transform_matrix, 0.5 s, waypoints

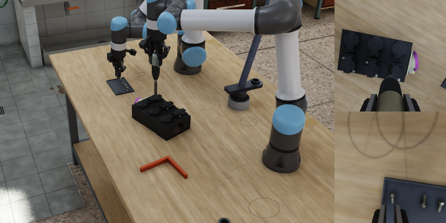R 447 -431 812, 2 -13 -99, -12 98 -13, 10. L 396 -71 1043, 1 1 -100, 49 -87 -1, 34. Camera 1084 1538 1946, -35 -76 -55, -91 41 2
right matrix: -0.992 -0.123 0.018 0.447 -0.124 0.984 -0.126 -0.431 -0.002 -0.127 -0.992 0.812; gripper: 0.010
left matrix: 0.873 0.488 0.012 0.396 0.488 -0.873 0.015 -0.071 0.017 -0.007 -1.000 1.043; gripper: 0.034

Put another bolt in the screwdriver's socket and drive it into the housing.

right matrix: -0.992 -0.123 0.027 0.447 -0.126 0.983 -0.133 -0.431 -0.010 -0.136 -0.991 0.803
left matrix: 0.873 0.488 0.011 0.396 0.488 -0.873 0.015 -0.071 0.017 -0.008 -1.000 1.044; gripper: 0.024
